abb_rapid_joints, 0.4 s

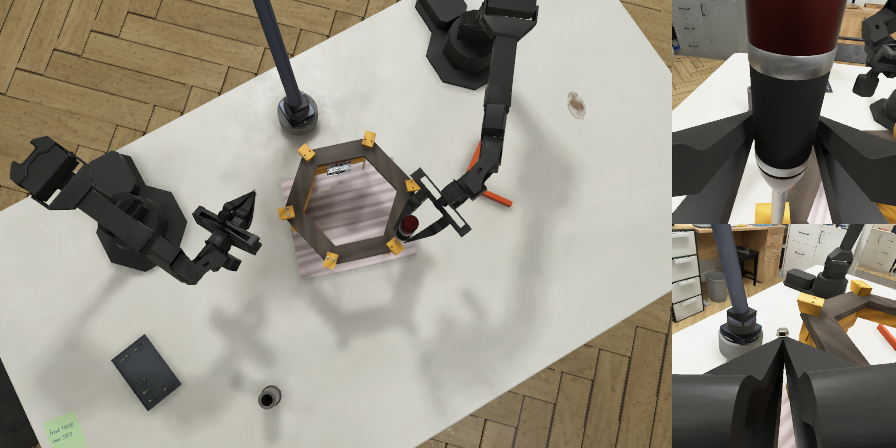R joints 24 -15 134 75 86 48, 191 -198 238, -45 86 -26, 84 50 22, 0. L joints 38 12 85 75 44 96, 417 18 320, 14 -95 -27, -99 -14 0, 30. Camera 515 -192 1414, -16 10 -98, 50 87 0
T_ROB_R: MoveAbsJ [23.7,-15.3,133.6,75.1,86.3,48.3], vmax, fine, tool0;
T_ROB_R: g_MoveTo 0.0;
T_ROB_L: MoveAbsJ [38.1,11.9,84.9,74.7,43.6,96.2], vmax, fine, tool0;
T_ROB_L: g_MoveTo 29.8;

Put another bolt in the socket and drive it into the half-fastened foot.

T_ROB_R: MoveAbsJ [32.7,-17.3,134.7,83.0,83.8,61.6], vmax, fine, tool0;
T_ROB_L: MoveAbsJ [38.1,11.9,84.9,74.7,43.6,96.1], vmax, fine, tool0;
T_ROB_L: g_MoveTo 25.3;
